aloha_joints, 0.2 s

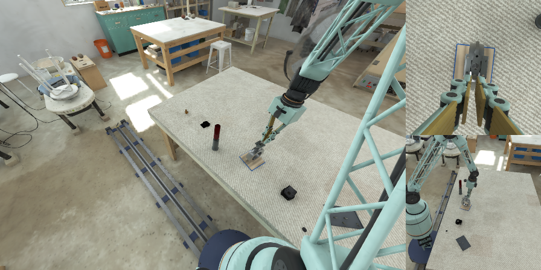R joints 5 32 124 11 30 -146, 609 -18 199, -9 11 -99, 76 65 0, 8. Torso joints 155. Base. Head 12 50. Camera 55 226 820, 63 13 -77, 21 -98 0
[0.088, 0.564, 2.171, 0.198, 0.518, -2.547, 0.05, 0.155, 0.000, 0.000, 0.000, 0.210, 0.874]

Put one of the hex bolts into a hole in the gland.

[0.088, 0.567, 2.172, 0.199, 0.514, -2.547, 0.03, 0.155, 0.000, 0.000, 0.000, 0.209, 0.875]
